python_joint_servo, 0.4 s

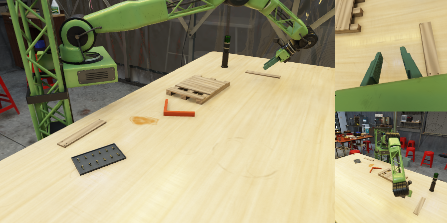R joints 11 72 51 23 94 28, 1007 -84 85, -49 49 -73, 71 71 0, 46. Torso joints 688. Base. Camera -2 -1158 506, 33 83 -45, 93 -37 0
arm.servo_j([0.186, 1.265, 0.883, 0.395, 1.645, 0.496])
arm.gripper.move(0.046)
torso.move(0.688)
base.move(0.000, 0.000, 0.000)

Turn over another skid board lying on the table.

arm.servo_j([0.186, 1.264, 0.885, 0.396, 1.643, 0.496])
base.move(0.088, 0.065, -0.052)
